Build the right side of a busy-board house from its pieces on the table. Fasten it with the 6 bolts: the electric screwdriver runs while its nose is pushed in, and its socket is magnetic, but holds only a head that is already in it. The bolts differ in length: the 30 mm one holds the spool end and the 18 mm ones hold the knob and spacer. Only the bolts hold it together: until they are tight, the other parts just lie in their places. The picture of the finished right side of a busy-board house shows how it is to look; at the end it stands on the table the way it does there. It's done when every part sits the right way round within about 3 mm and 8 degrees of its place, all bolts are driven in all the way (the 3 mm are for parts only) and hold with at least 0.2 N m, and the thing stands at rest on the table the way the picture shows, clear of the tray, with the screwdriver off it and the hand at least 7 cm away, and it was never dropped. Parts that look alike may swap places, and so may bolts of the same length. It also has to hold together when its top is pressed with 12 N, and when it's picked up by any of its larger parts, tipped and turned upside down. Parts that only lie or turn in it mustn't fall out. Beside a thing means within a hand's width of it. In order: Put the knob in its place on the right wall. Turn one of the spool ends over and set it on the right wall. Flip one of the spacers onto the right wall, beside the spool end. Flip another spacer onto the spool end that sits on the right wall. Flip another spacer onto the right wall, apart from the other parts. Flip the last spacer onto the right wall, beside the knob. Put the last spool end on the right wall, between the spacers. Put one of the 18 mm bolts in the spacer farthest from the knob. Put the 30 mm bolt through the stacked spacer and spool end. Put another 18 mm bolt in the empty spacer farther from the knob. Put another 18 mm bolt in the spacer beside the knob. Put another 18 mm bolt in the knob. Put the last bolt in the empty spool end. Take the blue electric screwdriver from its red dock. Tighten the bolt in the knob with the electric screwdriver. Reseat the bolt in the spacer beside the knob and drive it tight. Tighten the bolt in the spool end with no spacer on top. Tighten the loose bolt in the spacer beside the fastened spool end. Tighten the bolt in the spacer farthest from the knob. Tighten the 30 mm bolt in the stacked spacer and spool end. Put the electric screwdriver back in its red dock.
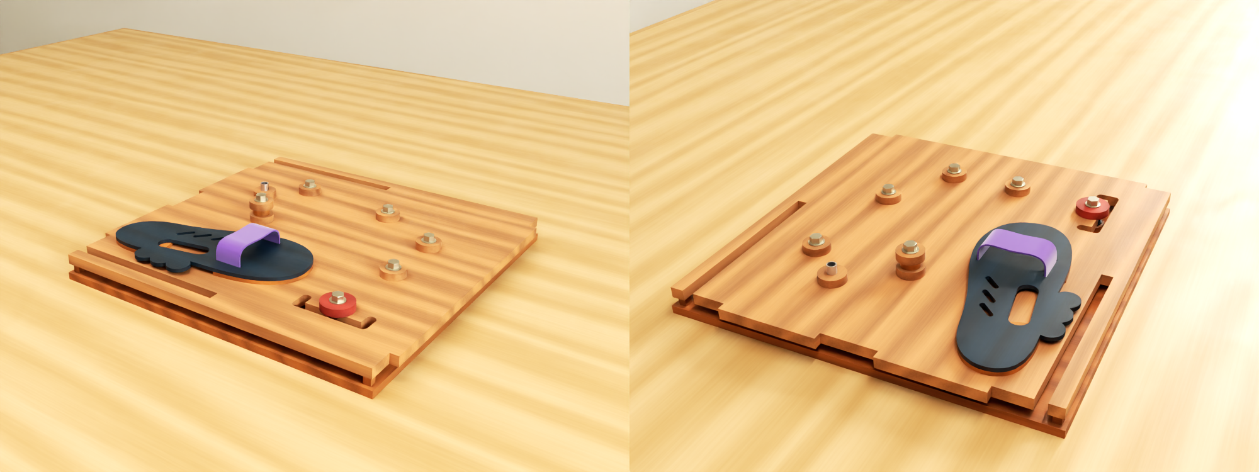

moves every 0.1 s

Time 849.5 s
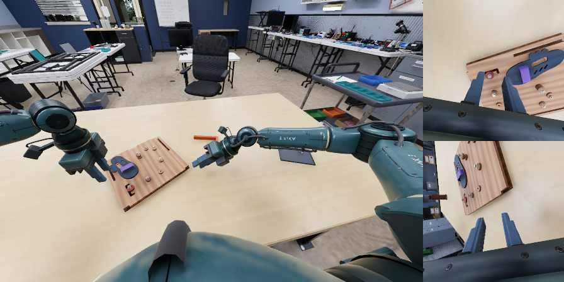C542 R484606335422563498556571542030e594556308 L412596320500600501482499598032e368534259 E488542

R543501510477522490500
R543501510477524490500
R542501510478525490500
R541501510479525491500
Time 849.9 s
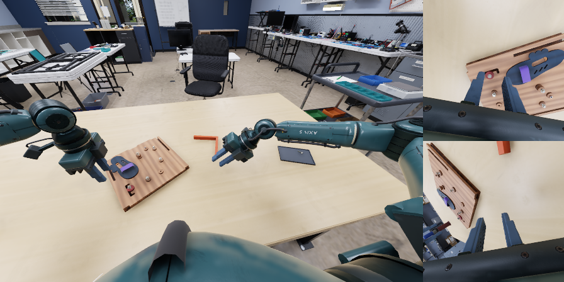C542 R505607340433574501573567487030e603550302 L412596320500600501482499598032e368534259 E488542

R541501511480525491500
R542500511481526491500
R543501511482528491500
R543501511483528491500e512488488
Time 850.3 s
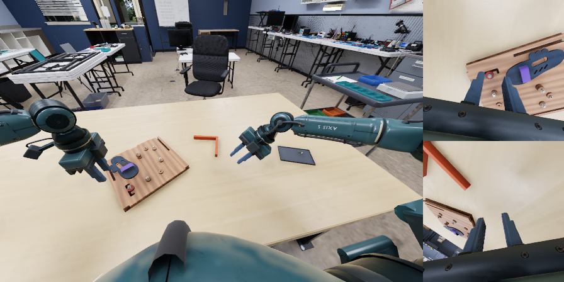C542 R521607344442581504568551447030e610545295 L412596320500600501482499598032e368534259 E488542

R542502512483529491500
R541501512484529492500
R542501511485530492500
R543502510487530492500
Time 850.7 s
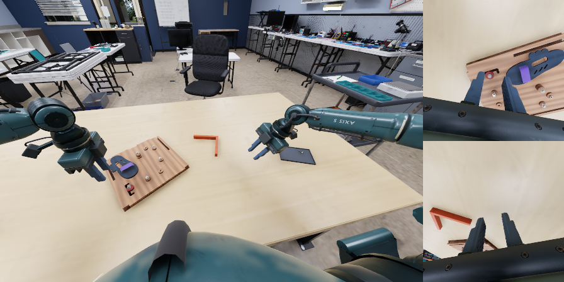C542 R542607349455589506535524410030e614541290 L412595320500600501482499598032e368533259 E488542

R544503511488531492500
R545503511488532493500
R547501512489532493500
R548500513491531494500
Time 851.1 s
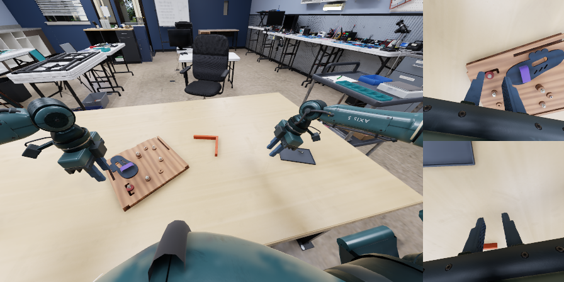C542 R563608353468594509490506401030e617540285 L412595320500600501482499598032e368533259 E488542

R550501514492532494500e504496493
R551502513493532494500
R553502513494532494500
R554503513496530494500
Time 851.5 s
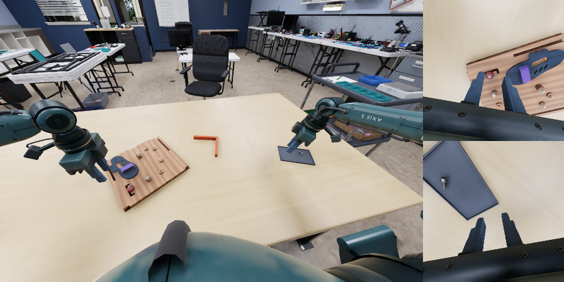C542 R583609358479597511450499414030e619540282 L412596320500600501482499598032e368534259 E488542

R553503514497526495500
R550505512498522496500
R543508510499518497500
R528512507499512498500
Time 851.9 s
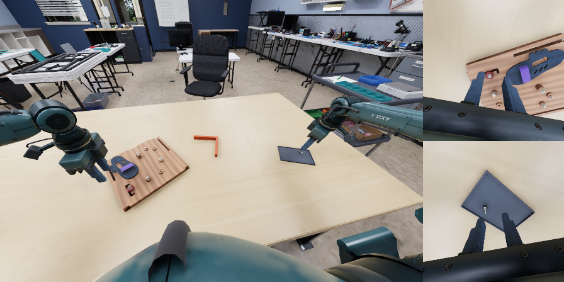C542 R606612363490599513422500438030e619541282 L412596320500600501482499598032e368534259 E488542

R513514504
R503511502500501499500
hold
hold
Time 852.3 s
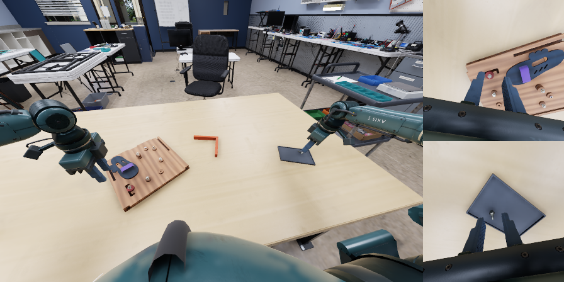C542 R608616363491599512420500440030e618542284 L412596320500600501482499598032e368534259 E488542

hold
hold
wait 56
R500502500500501500491
R501507500500504500500
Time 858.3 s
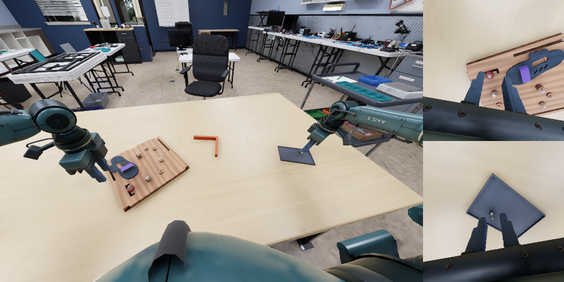C542 R608616363491599513420500441021e618542284 L412596320500600501482499598032e368534259 E488542

R501512501500508500500
R501515501500510500500
R501516500500509500500e498500504
R500513501500505500500
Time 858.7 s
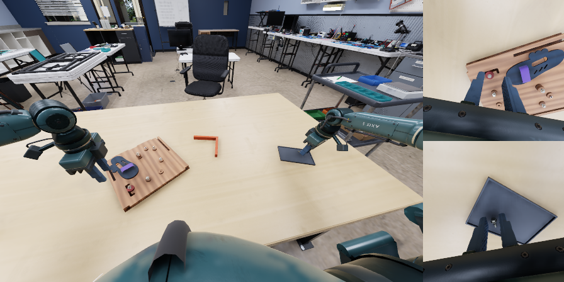C542 R608622363492599513413500451021e617543285 L412596320500600501482499598032e368534259 E488542

R499509501
R500506500
R501503500
R500501501
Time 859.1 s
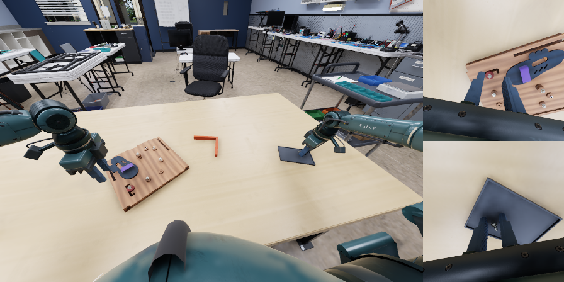C542 R608625364493599514412500452021e617544286 L412597320500600501482499598032e368534259 E488542

hold
hold
R500500500500500500479
hold
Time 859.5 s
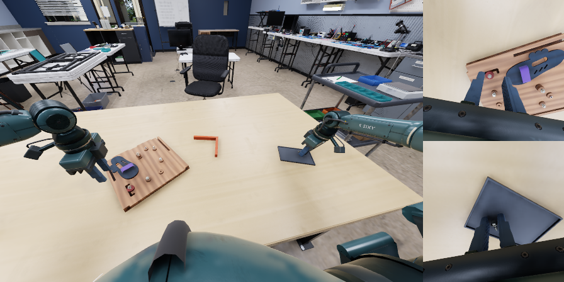C542 R608625364493599514412500452012e616544286 L412597320500600501482499598032e368534259 E488542

hold
hold
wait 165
R500496500
R500488500
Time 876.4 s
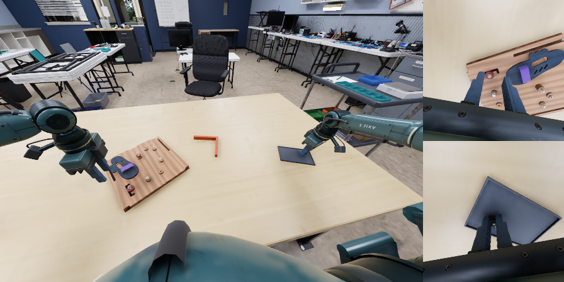C542 R608625364493599514412500452011e617543286 L412597320500600501482499598032e368534259 E488542

R497475500501497500500
R491463499501491501500
R480461497501484502500
R465469493502478503500
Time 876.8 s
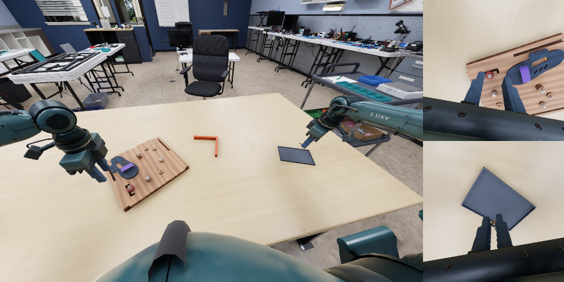C542 R602609363488598514422500437011e619541283 L412597320500600501482499598032e368534259 E488542

R453480491504474504500
R448490491505470505500
R448497491506468505500
R449500491507468505500
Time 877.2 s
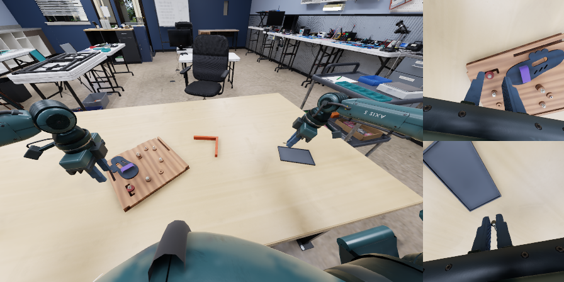C542 R580605360476596514458503409011e619540282 L412597320500600501482499598032e368534259 E488542

R452500491508469505500
R455499492509469505500e496498506
R456499493511469505500 Le500501500
R457499494512469506500e495500508
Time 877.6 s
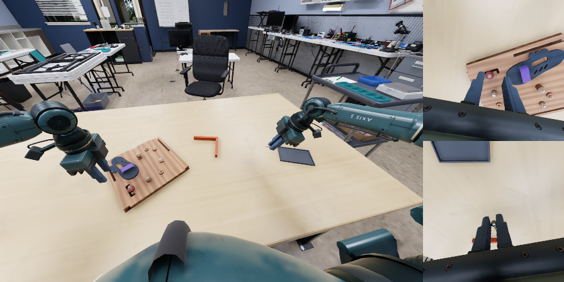C542 R559605357463592514503516401011e617541285 L412597320500600501482499598032e368534259 E488542

R458499493512470506500 Le500503500
R460497493513471505500
R461499493515471505500e494502509
R461499494516471506500
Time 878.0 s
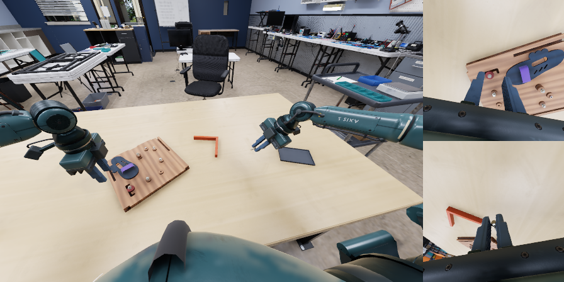C542 R542605355450586513542537418011e615542289 L412597320500600501482499598032e368535259 E488542

R463500494517472506500
R462500493517472505500
R461499493519473505500
R460499493520474506500
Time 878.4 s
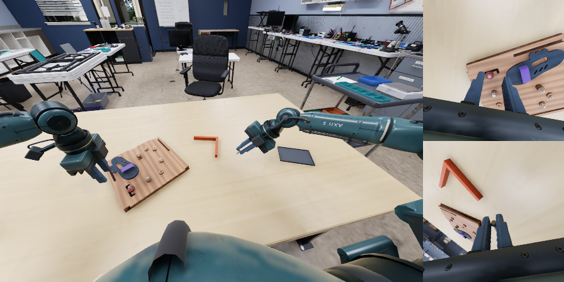C542 R525605352439578512566559454011e612545293 L412597320500600501482499598032e368535259 E488542

R461498494520474506500
R461498494521475506500
R461498493522476506500e488508512
R462498493523476506500
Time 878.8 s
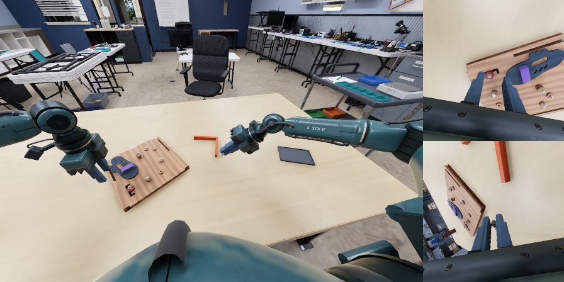C542 R509604350430570511570571496011e606549299 L412597320500600501482499598032e368534259 E488542

R461498492524477507500
R460499491524478507500
R459499491525479506500
R458499493526480507500
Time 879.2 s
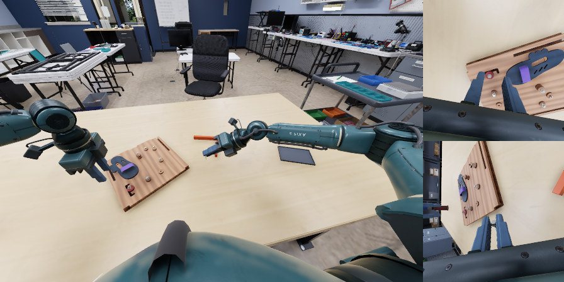C542 R489602346419558510555567550011e599554304 L412596320500600501482499598032e368534259 E488542

R457499493526481507500
R455498493527482507500
R453497493527483507500e471516513
R452498493527484507500
